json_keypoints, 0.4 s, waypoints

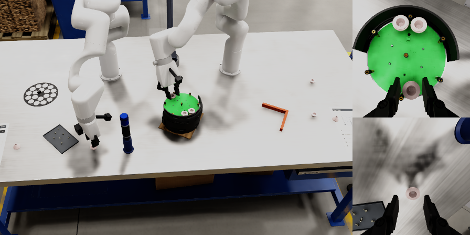R 559 -385 69, 0 0 -100, 83 55 0, 44. L 367 -16 143, 39 22 -89, 49 -87 0, 38. Camera 1558 -116 1337, -65 7 -75, 8 100 2
{"right": {"points": [559.2, -385.8, 188.5, 532.4, -402.9, 68.5, 585.5, -367.6, 68.6]}, "left": {"points": [319.6, -42.8, 249.5, 381.0, -41.3, 142.5, 352.7, 9.2, 142.6]}}

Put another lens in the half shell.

{"left": {"points": [319.7, -43.9, 284.3, 380.7, -41.9, 177.2, 353.3, 6.7, 177.1]}}
